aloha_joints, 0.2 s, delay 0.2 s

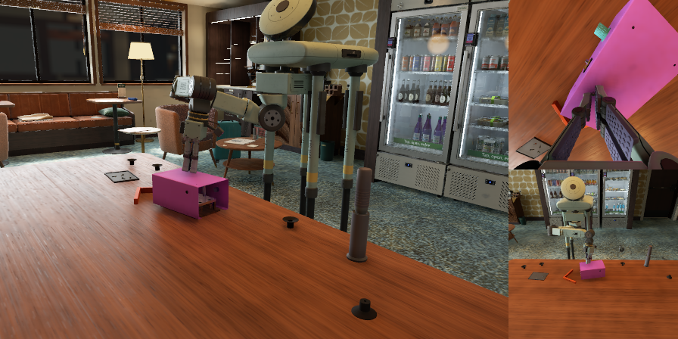R joints 31 106 -84 105 -81 95 -60, 696 168 124, 13 -9 -99, 71 70 2, 5. Torso joints 581. Base. Camera 1307 1246 419, -61 -76 -24, -78 62 2
[0.542, 1.855, -1.458, 1.829, -1.412, 1.660, -1.050, 0.04, 0.581, 0.000, 0.000, 0.000]

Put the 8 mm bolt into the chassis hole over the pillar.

[0.487, 1.899, -1.514, 1.740, -1.317, 1.704, -0.391, 0.00, 0.577, 0.000, 0.000, 0.000]
